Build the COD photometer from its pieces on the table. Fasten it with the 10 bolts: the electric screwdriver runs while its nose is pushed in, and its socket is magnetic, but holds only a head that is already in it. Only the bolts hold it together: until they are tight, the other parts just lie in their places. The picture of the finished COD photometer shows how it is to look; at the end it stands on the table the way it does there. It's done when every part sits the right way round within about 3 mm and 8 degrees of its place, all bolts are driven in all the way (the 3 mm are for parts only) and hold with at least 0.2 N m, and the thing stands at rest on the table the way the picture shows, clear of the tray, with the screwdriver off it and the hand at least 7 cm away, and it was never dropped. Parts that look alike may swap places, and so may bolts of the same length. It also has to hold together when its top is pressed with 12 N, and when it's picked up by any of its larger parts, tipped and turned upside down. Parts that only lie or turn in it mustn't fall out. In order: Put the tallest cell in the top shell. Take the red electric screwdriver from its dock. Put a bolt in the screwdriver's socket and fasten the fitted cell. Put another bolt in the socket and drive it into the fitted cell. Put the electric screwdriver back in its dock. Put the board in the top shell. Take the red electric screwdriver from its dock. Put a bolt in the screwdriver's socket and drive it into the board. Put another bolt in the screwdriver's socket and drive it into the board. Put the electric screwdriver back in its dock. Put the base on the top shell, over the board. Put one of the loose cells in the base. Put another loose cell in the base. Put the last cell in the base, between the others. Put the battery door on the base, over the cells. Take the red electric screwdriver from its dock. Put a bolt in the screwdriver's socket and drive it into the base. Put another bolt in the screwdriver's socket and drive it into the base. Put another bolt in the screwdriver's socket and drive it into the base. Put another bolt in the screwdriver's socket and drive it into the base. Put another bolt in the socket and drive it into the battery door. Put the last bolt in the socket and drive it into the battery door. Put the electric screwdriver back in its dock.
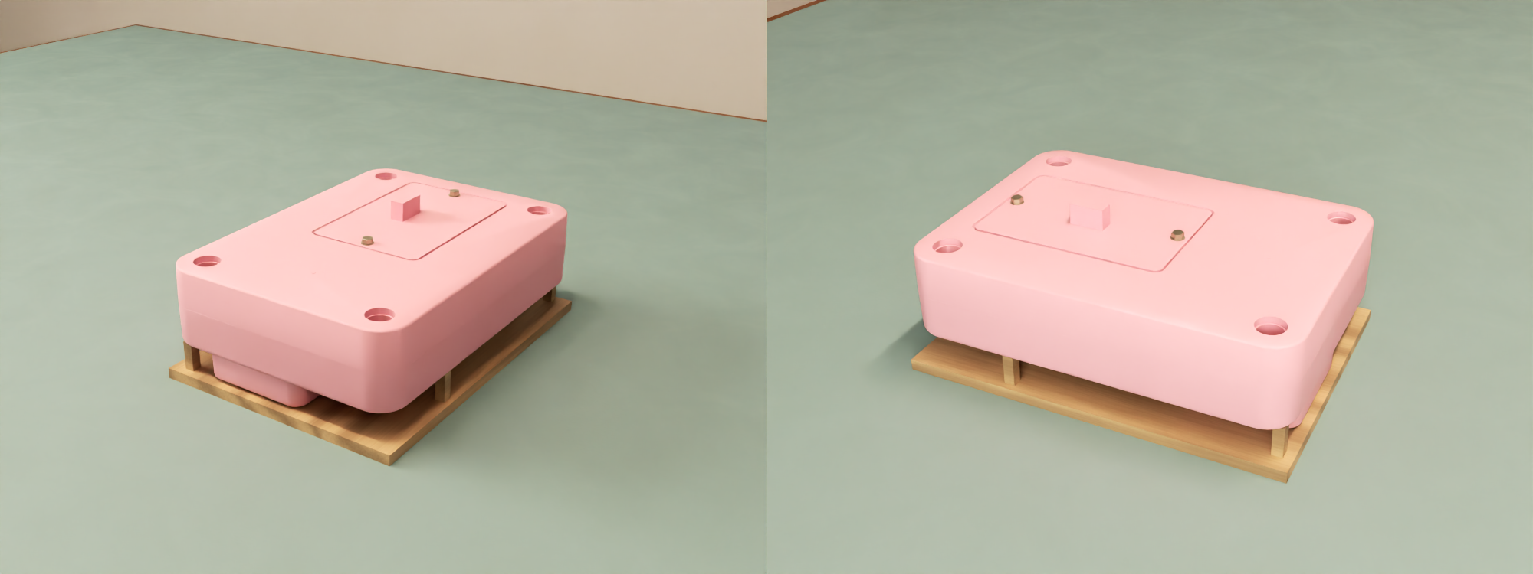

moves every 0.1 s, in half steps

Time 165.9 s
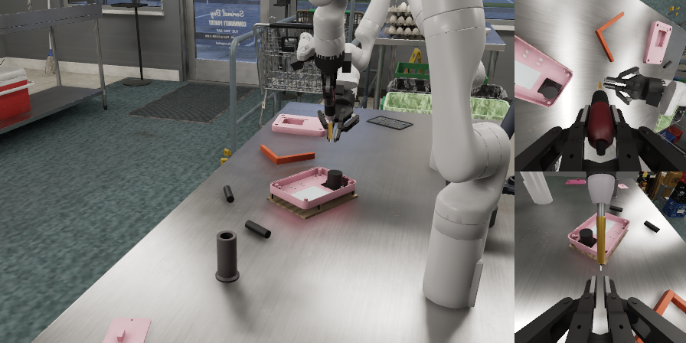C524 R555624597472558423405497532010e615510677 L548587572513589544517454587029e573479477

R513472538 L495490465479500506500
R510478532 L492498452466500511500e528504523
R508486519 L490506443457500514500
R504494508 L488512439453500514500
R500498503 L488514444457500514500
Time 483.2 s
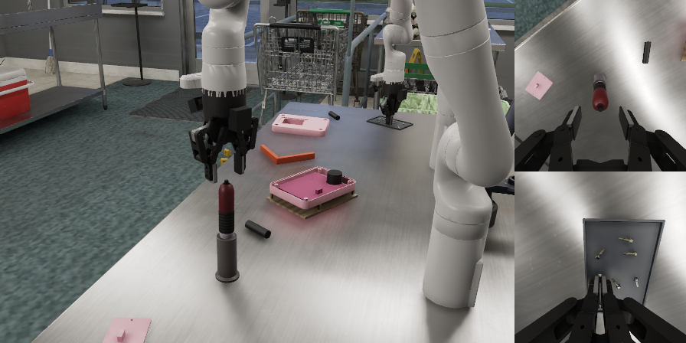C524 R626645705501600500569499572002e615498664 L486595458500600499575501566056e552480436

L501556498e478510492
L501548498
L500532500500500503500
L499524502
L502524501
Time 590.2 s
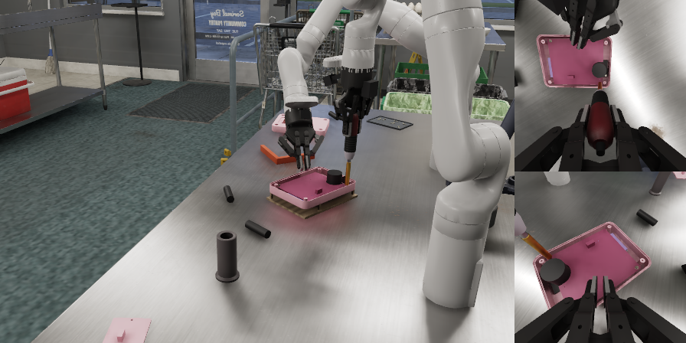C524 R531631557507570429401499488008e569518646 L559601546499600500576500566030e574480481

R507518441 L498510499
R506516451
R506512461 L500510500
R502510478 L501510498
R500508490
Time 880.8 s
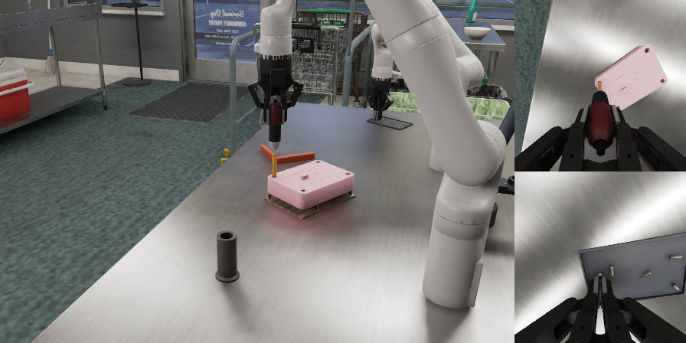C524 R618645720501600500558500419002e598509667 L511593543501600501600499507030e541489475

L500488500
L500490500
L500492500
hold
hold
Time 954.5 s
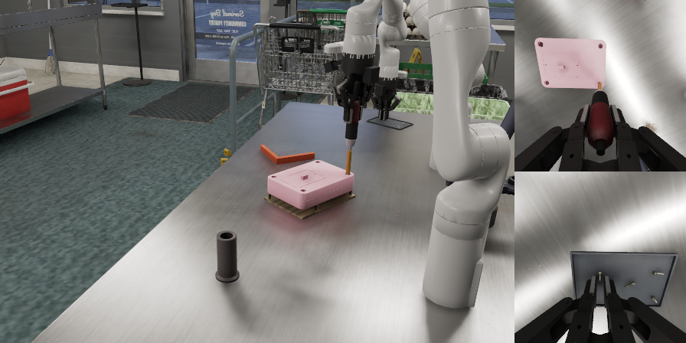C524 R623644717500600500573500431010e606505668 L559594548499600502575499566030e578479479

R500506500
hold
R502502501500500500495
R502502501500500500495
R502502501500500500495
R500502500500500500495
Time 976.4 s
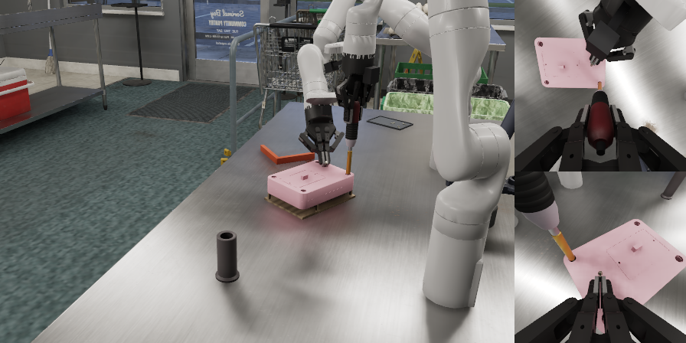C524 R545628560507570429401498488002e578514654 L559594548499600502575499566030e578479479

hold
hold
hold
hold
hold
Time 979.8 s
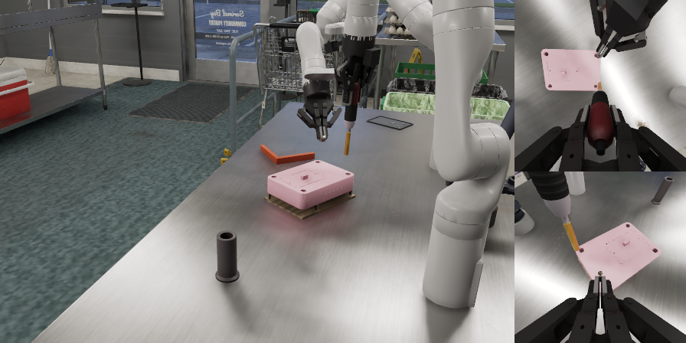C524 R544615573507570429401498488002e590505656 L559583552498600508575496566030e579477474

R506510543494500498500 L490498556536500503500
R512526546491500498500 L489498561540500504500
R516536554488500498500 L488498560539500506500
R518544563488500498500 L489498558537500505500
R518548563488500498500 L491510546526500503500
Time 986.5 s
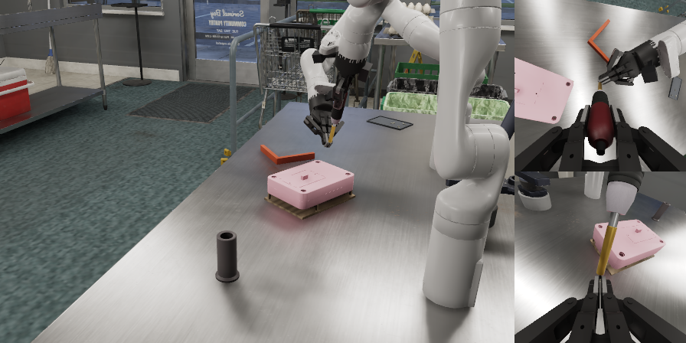C524 R551626593506555416404479480002e599529683 L555590573493590544537462584029e586477476

R500500500500502497500 L502500501501470486500
R501500498500502497500 L502500501497524510500e481500498
R500500500499502494500 L502502501496560527500e454498486
R500498500501504493500 L498500499498572532500e447496480
R501498498502504491500 L498500499498572532500e448498481
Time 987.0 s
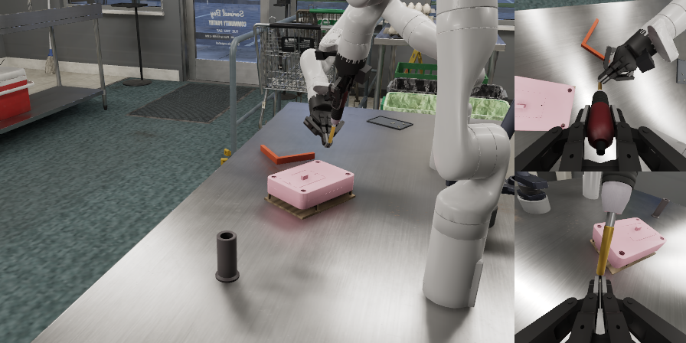C524 R551627593506555417403483482001e598528683 L555590573493590544567471568030e582477475

R503498500500504490500 L500500500496572533500e449500484
R503498500500506487500 L500500500496574533500e447504486
R503498500500506487500 L500500500496574533500e442506486
R501498498502504488500 L500500500496572533500e442508486
R503500500500504490500 L500500503496570533500e439510489
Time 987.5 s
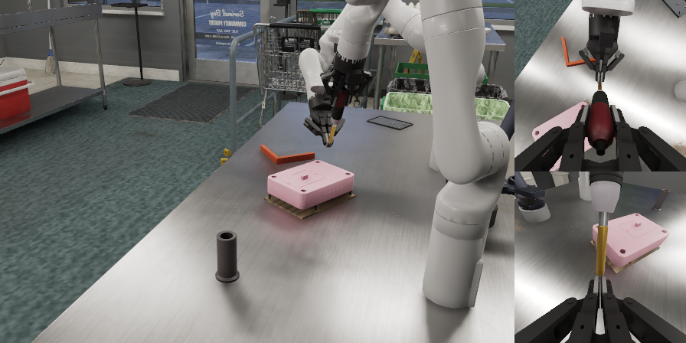C524 R551626593508555417401494486001e597526680 L555590572494590544599501511030e569478471

R503500500501504493500 L499500502498558524500
R503498500499504494500 L499500502501524508500
R500498500501502496500 L500500503501494496500
R500498500500500497500 L502500504502476488500
L502500501502474488500
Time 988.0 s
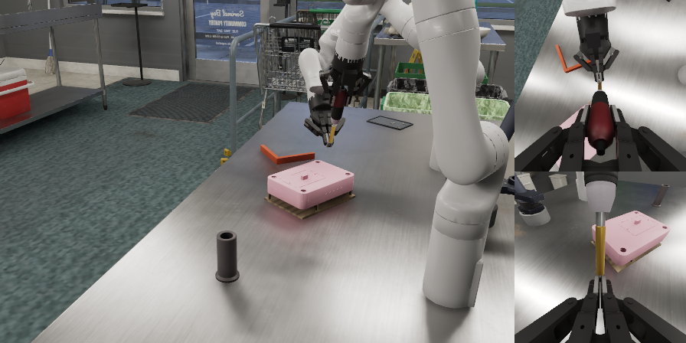C524 R552626594509555417401498488001e596525679 L554590573496590544600503503029e564479470

hold
L500500500501496498500
R501498498
hold
hold
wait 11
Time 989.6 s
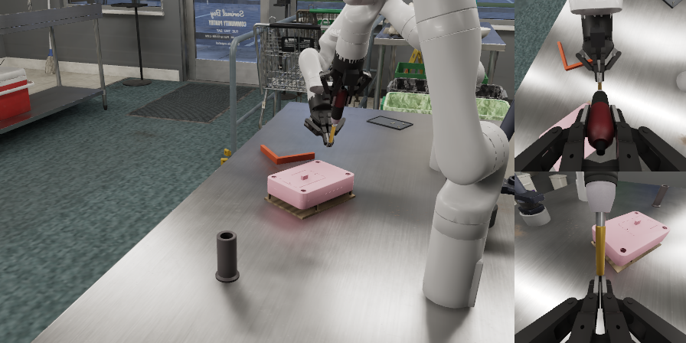C524 R552626593509555417401498488001e596525679 L555590573495590544600502507029e565478470

R501500498500500500514
R501500498500500500504
R500500500
hold
hold
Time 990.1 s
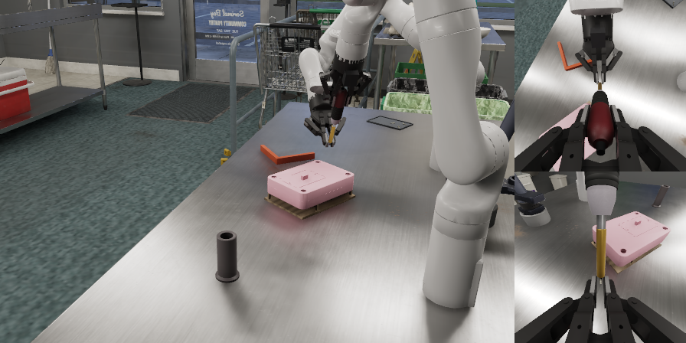C524 R552626593509555417401498488010e596525679 L554590573495589545600502507029e565478470

hold
hold
hold
hold
hold
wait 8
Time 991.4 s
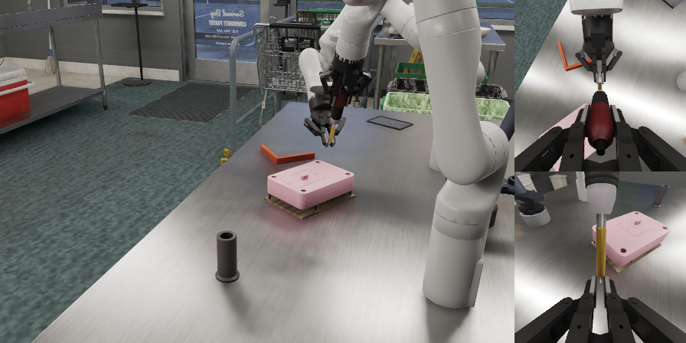C524 R552626593509555417401498488010e596525679 L554590573495589545600502507029e565478470

hold
hold
hold
hold
hold
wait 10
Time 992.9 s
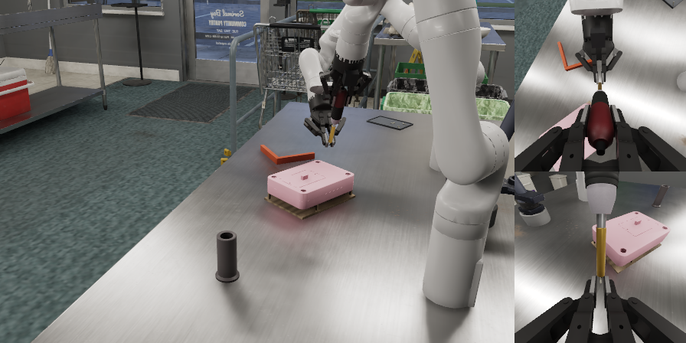C524 R552626593509555417401498488010e596525679 L554590573495589545600502507029e565478470

hold
hold
hold
hold
hold
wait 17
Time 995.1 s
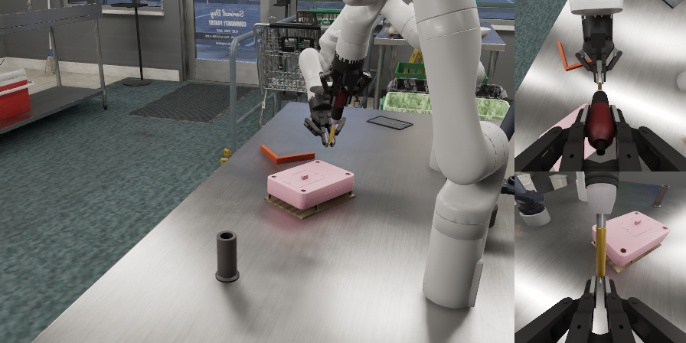C524 R552626593509555417401498488010e596525679 L554590573495589545600502507029e565478470

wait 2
R499498502
R497492513 L502488494
R497484526 L501476486
R500480536501504496500 L493472474497500500500
R503484538504508488500 L483482461491500498500
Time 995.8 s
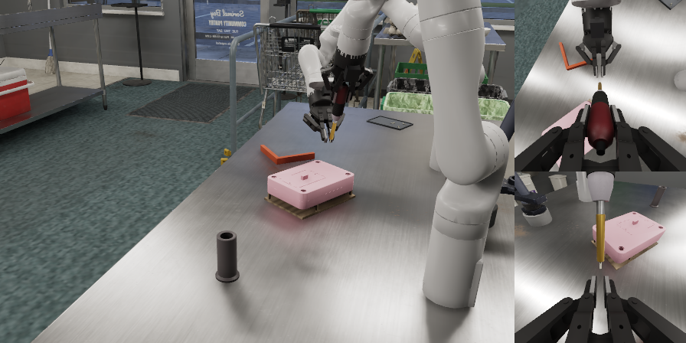C524 R552624598508555417401499489010e599523680 L554587570495590544600502507029e566477466

R506494543509518476500 L470490442487500497500
R512500546510526465500 L459496426481500498500
R518506548513532459500 L448502412477500497500
R518506551517534457500 L446502408475500496500
R519506549517534457500 L445502406474500497500
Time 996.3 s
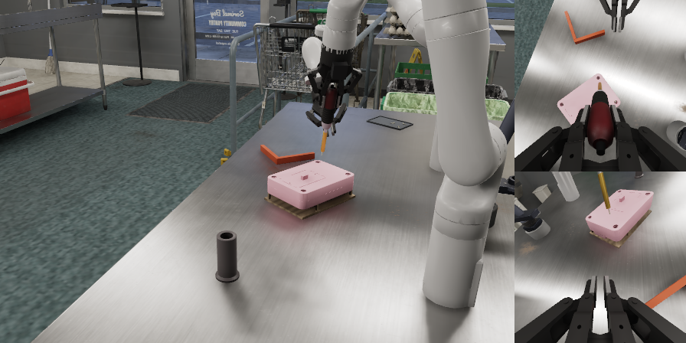C524 R555624610507561421405529514010e602515675 L544586550498596528600501507029e566476460

R519504549514534457500 L447504406474500497500
R518506551516536459500 L446504405474500497500
R518506551516536459500 L448502409474500497500
R517506549514538460500 L453502421477500497500
R518506551516538461500 L465506435481498498500
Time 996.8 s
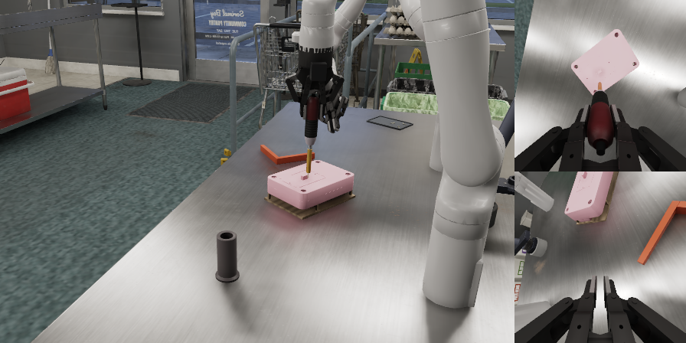C524 R560625624506569428433556548010e602508668 L530586527500600507600499506029e564476457

R519506549516538461500 L479514462
R521504548516540461500 L491522485
R522506549516542464500 L500518497
R521504548516542464500
R522506546515542466500
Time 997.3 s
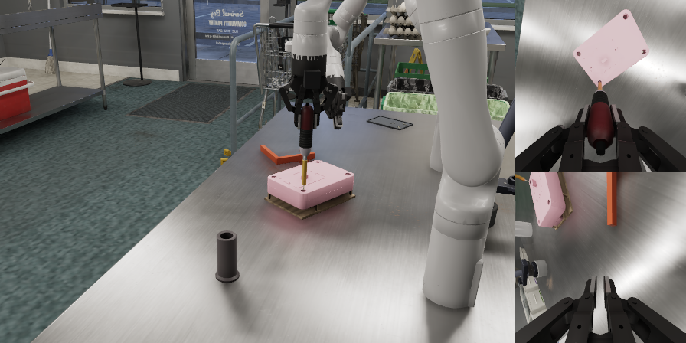C524 R566626637505576435478564574010e602503662 L528590522500600503600499507029e562477458

R522504546515542466500
R524506547515544466500
R524506547515544469500
R524504547515544469500
R526504544515546469500
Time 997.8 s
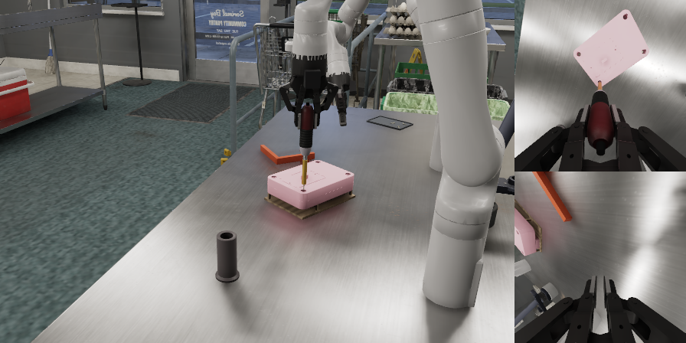C524 R572628649504582444528553580010e601500658 L528590522500600503600500507029e562477458

R526506544514546470500 L498498499498502499500
R528506545515546471500
R526504544514548473500 L500500500500500500500
R529504541514548473500
R531506541514548473500
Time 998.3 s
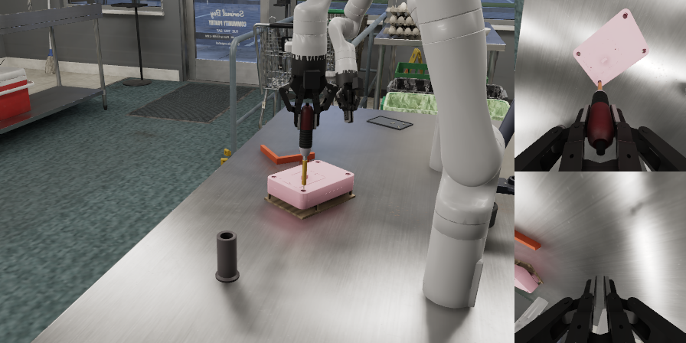C524 R579629660504587451568534566010e600498655 L528590522501600502600499507029e562477458

R531506541514548476500
R532506544514550476500
R531506541513550477500
R530506540515550479500
R533504539515552479500
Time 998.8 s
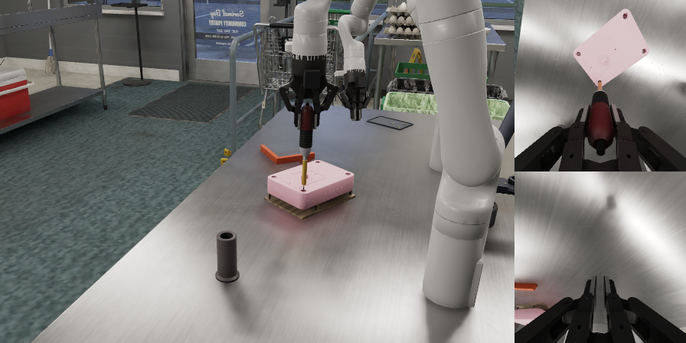C524 R588630671503592462596507526010e599497652 L528590522500600502600499507029e562477458

R534504538514552480500
R535506539512552482500
R535506539514552483500
R537506537514552483500 L500498500
R537506537513554484500
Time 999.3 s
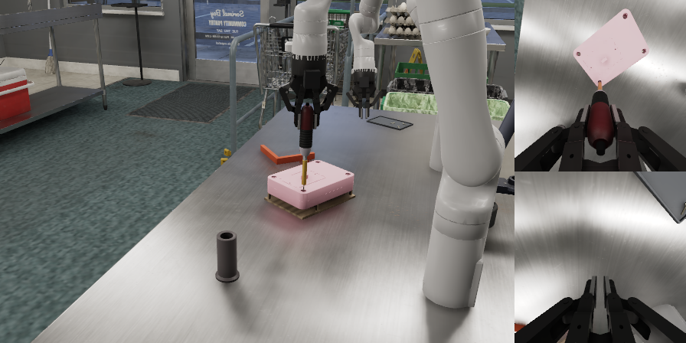C524 R596632680503596471598492482010e597497651 L528590522501600502600499507029e562477458

R538506536513554484500
R539506537513554487500
R538504536513552487500e487508500
R541504538512554489500
R539506534512554489500
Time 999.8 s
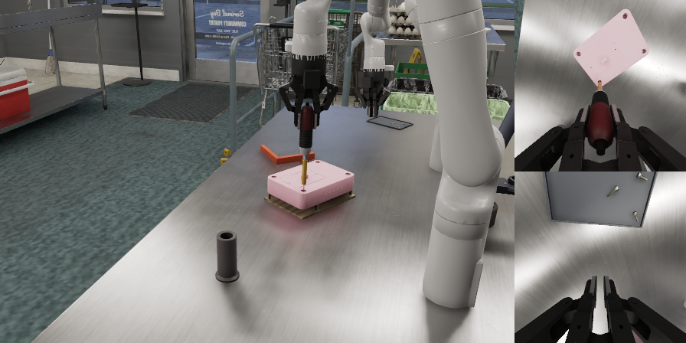C524 R606633690502598480576485437010e595499652 L528590522500600502600499507029e562477458

R542504537513556490500
R539504534513556493500
R542504534512556494500
R542506534512554494500
R541506535511554496500
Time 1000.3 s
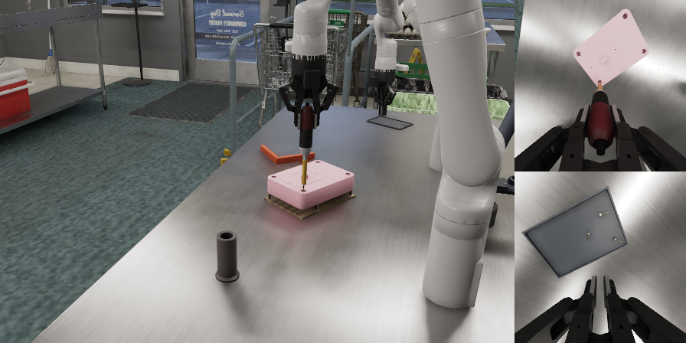C524 R617634699501599490534490406010e595501655 L528590522500600502600499507029e562477458

R539506534511554496500
R537504530510550498500
R532502524508544499500
R526502519508534499500
R516502513506522499500
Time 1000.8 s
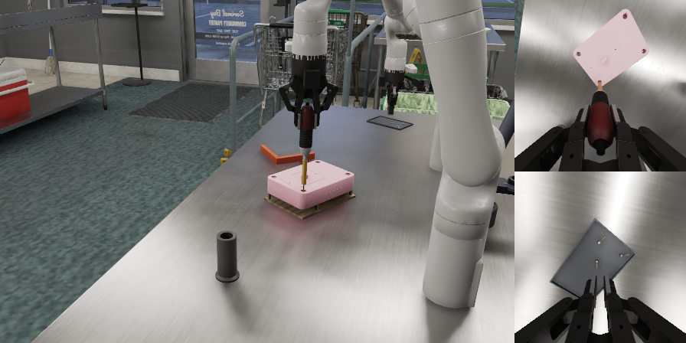C524 R626635707501600499487499401010e595503658 L528590522500600502600499507029e562477458

R508502506
hold
R498500499500500500500
hold
hold
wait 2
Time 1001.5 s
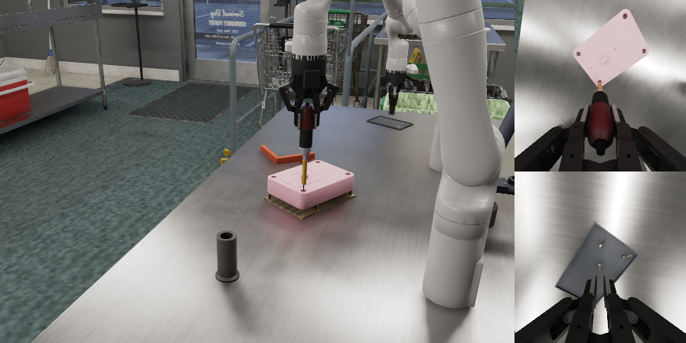C524 R627636708501600499482500402010e595504659 L528590522501600502600499507029e562477458

hold
hold
hold
hold
hold
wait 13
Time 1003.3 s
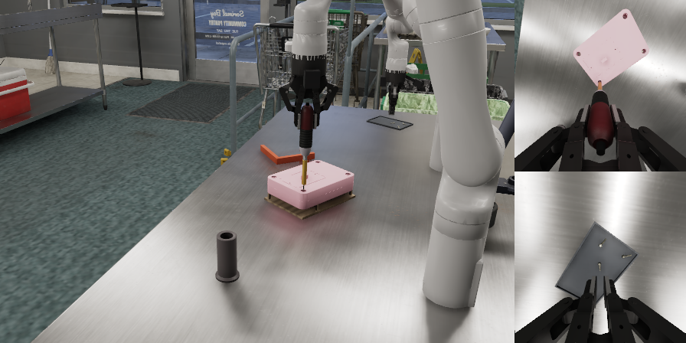C524 R627636708501600500482500402010e595504659 L528590522501600502600499507029e562477458

hold
hold
hold
hold
hold
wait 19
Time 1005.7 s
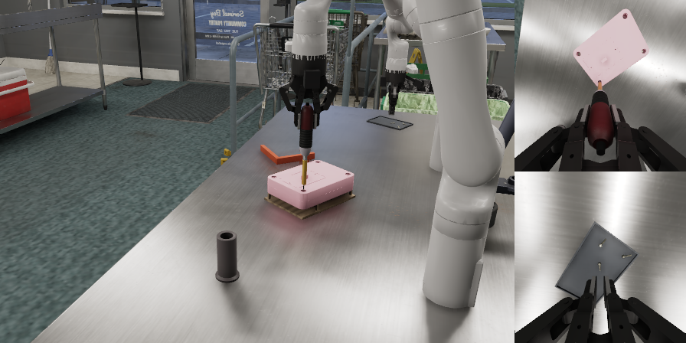C524 R627636708501600500482500402010e595504659 L528590522501600502600499507029e562477458

hold
hold
hold
hold
hold
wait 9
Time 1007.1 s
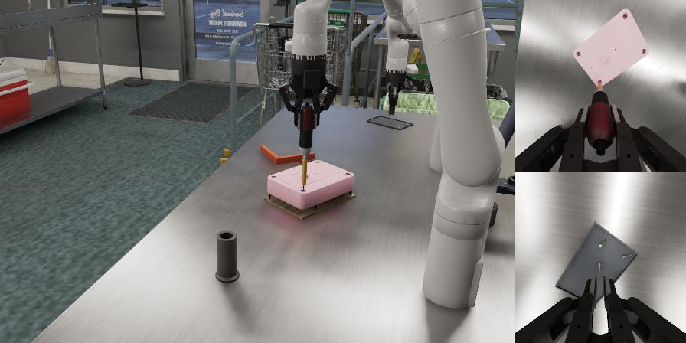C524 R627636708501600500482500402010e595504659 L528590522501600502600499507029e562477458

hold
hold
hold
hold
hold
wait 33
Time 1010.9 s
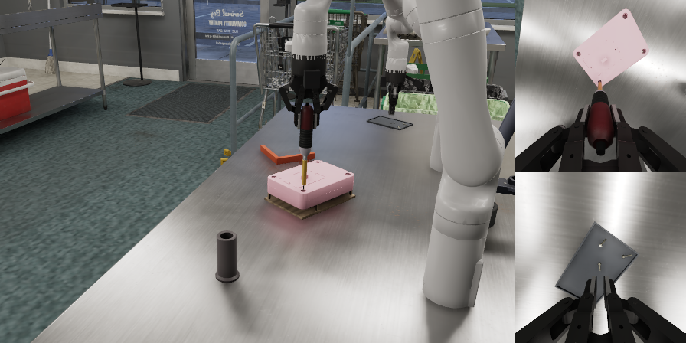C524 R627636708501600500482500402010e595504659 L528590522501600502600499507029e562477458

hold
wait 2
R500506500500496500500 L500502500
R500518500500490500500 L499508502
R500530500502486501500 L500514503
R500534500502482501500 L500512503
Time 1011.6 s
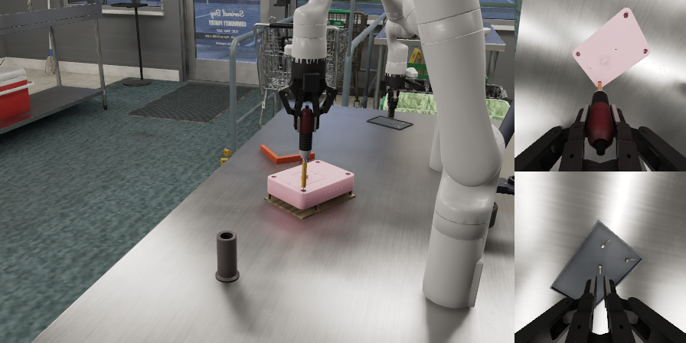C524 R627640708500600500490500401010e595505661 L528592523501600502600499507029e561477459

R501530498502484501500 L502510501
R498522499 L500506500
R502514501 L500504500
R498510499
R501508498
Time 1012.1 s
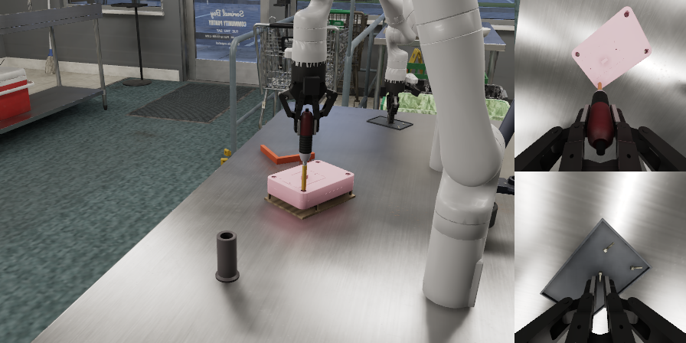C524 R627645708500600500495500400010e597507664 L528593523501600502600499507029e560477459

hold
hold
R500500500500500500490
hold
hold
hold
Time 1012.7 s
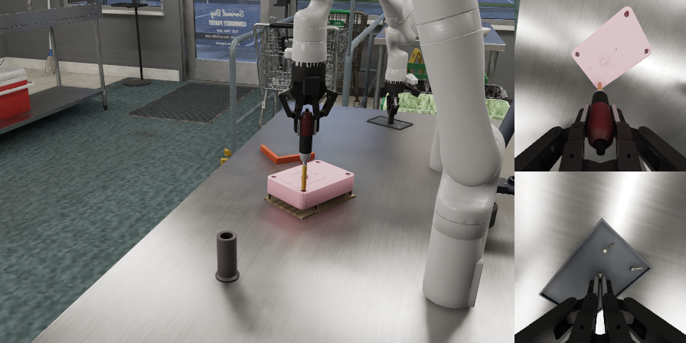C524 R627645708500600500495500400002e597507664 L528593523501600502600499507029e560477459

hold
hold
hold
hold
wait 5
L498500499
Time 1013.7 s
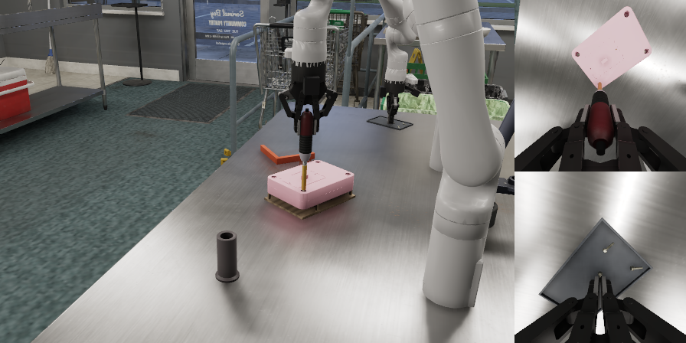C524 R627645708500600501495501400001e597507664 L528593523501600502600499507029e560477459

hold
hold
hold
hold
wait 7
L501500498
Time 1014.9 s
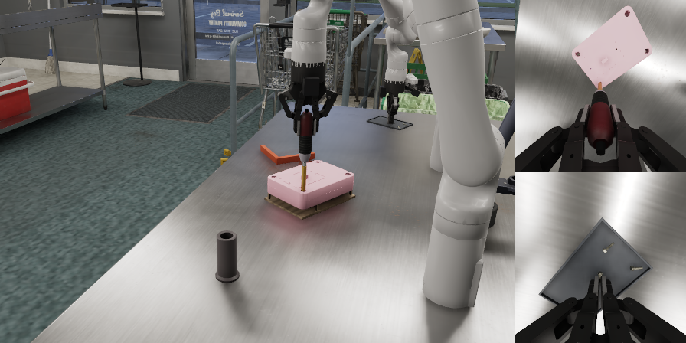C524 R627645708500600501495501400001e597507664 L528594522501600502600499507029e560478459

L501502498
hold
L500502500
L500502500
L500502500
